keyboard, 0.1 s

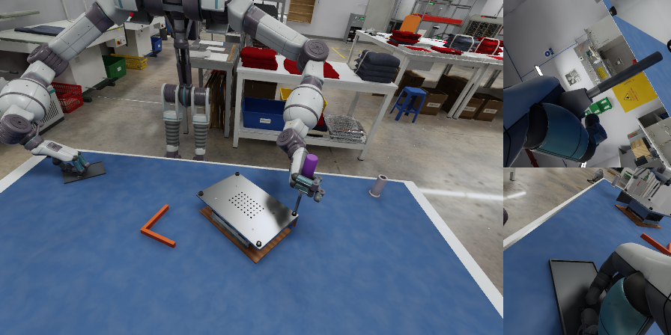R -667 696 801, 7 99 9, 100 -6 -5, 0, tips 24 44 133, 27 73 135, 9 55 93. L 267 458 521, 72 2 -69, 69 8 72, 0, tips 48 -74 129, 29 -47 85, 8 -47 83. Base. Camera 1461, 6 60 80, 100 -10 0

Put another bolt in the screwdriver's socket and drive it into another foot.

R> f1
